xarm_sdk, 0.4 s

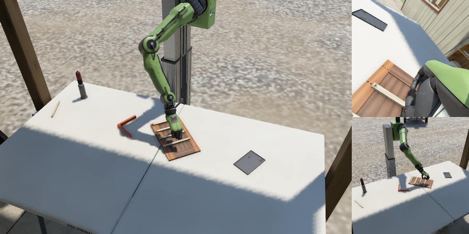R 217 -615 61, -2 -2 -100, 77 -64 0, 8, tips 17 31 106, 18 63 108, 6 43 74, -10 40 66. Base. Camera 778 -1634 1197, -37 67 -65, 88 48 -1
arm.set_servo_cartesian([216.7, -615.1, 61.1, -179.8, 1.8, 50.5])
arm.set_gripper_position(66)
arm.move_thumb(17.2, 30.8, 106.3)
arm.move_index(18.0, 63.3, 107.9)
arm.move_middle(5.8, 43.3, 74.3)
arm.move_ring(-9.9, 40.1, 65.9)
base.move(0.0, 0.0, 0.0)

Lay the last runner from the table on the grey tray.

arm.set_servo_cartesian([238.7, -587.8, 61.5, -180.7, -0.4, 50.5])
arm.set_gripper_position(63)
arm.move_thumb(17.2, 30.6, 106.3)
arm.move_index(18.0, 62.8, 107.8)
arm.move_middle(5.7, 43.4, 74.5)
arm.move_ring(-9.9, 40.2, 65.3)
base.move(-0.1, 0.0, 0.0)
